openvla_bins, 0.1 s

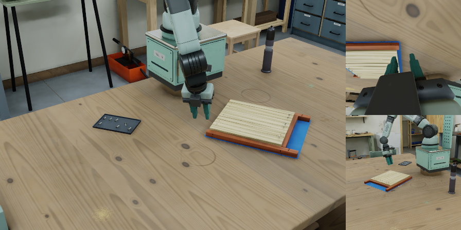R 96 -4 1382, 16 69 71, -96 -7 29, 32. Camera 778, 0 -87 -50

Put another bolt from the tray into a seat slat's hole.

110 126 131 138 130 125 87
